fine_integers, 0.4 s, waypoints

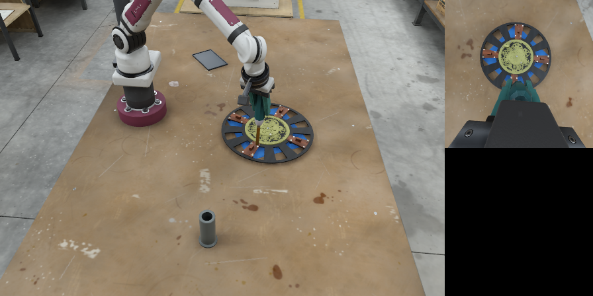R 416 -164 931, 15 32 -93, 90 -43 0, 28. Camera 385 -996 1563, -7 72 -69, 100 10 0
41586,-16401,93127,-24607,-15524,-4561,2824

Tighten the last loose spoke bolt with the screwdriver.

40810,-17732,92808,-24678,-15394,-4456,0
